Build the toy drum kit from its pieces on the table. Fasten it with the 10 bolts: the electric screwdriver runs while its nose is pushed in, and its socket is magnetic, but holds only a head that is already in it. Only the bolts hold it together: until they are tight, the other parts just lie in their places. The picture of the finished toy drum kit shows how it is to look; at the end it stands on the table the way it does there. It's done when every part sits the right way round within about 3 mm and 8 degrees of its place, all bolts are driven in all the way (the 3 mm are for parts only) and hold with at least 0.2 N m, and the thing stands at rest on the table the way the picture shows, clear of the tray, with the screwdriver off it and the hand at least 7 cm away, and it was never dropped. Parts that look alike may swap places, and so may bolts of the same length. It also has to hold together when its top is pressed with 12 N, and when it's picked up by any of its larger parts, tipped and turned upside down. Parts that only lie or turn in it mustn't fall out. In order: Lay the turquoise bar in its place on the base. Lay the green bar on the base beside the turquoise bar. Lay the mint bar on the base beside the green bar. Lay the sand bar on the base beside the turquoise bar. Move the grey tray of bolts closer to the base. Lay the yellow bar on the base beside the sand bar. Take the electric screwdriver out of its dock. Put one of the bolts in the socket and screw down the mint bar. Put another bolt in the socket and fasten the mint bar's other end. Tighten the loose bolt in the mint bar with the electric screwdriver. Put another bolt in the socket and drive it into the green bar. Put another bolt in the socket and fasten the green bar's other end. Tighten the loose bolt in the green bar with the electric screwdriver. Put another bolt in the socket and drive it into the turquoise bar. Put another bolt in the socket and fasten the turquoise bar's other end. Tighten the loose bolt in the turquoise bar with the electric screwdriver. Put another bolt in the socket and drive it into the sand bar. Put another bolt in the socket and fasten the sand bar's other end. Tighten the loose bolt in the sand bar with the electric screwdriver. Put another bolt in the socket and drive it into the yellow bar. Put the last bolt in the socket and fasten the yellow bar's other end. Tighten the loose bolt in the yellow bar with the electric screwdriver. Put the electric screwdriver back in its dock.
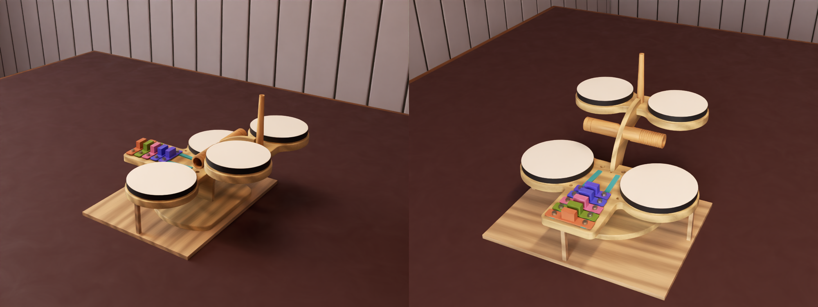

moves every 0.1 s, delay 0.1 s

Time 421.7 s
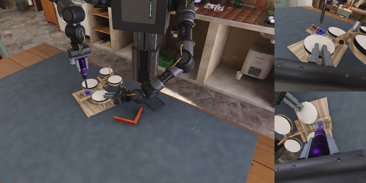C538 R421643481500600500419500442035e382542518 L451682473408523533534500594010e562625475

R477510507
R479510506
R481507505
R489503503
hold
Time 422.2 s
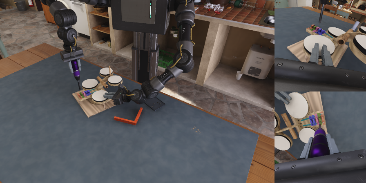C538 R411648484500600500419500442035e375547523 L451682473408523533534500594010e562625475

hold
hold
hold
R500499500 L500502500
hold
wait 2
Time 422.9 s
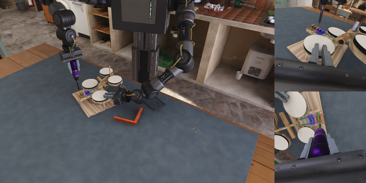C538 R410648484500600500419500442035e375547523 L451682473408523533534500594010e562625475

hold
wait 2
R502502497
R505506495
R505508495
R503506498
